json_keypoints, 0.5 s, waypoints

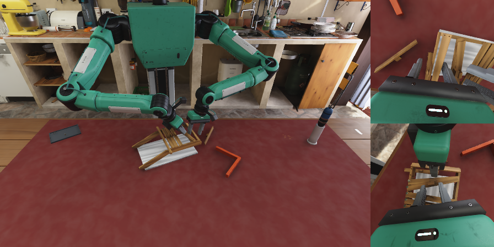R 474 5 112, -22 46 -86, 89 45 1, 34. L 457 81 64, 4 -22 -97, 18 -96 22, 52. Base. Camera 1194 -164 700, -77 21 -60, 25 97 1
{"right": {"points": [500.9, -49.7, 215.7, 450.4, -6.9, 112.1, 498.1, 17.4, 112.7]}, "left": {"points": [452.1, 107.5, 180.9, 463.6, 46.6, 72.0, 450.9, 115.7, 55.9]}, "base": [0.0, 0.0, 0.000]}

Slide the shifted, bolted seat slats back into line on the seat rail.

{"right": {"points": [501.5, -40.6, 217.4, 450.0, -4.7, 111.7, 496.4, 21.8, 111.6]}, "left": {"points": [451.6, 112.9, 180.2, 464.0, 47.2, 72.4, 449.5, 125.9, 54.0]}}
